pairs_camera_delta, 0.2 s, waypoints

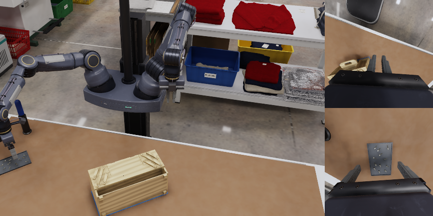R -724 198 1514, -1 78 62, 57 51 -64, 110. L 40 -39 1469, -2 79 62, 100 -1 4, 16. Base. Camera 1186, 2 -79 -62

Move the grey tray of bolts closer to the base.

R: position x=-6 y=+31 z=+13 rotation rx=-0.6 ry=+1.3 rz=+1.5 | L: position x=+0 y=+0 z=+0 | base forward=+0 left=+0 turn_left=+0.0
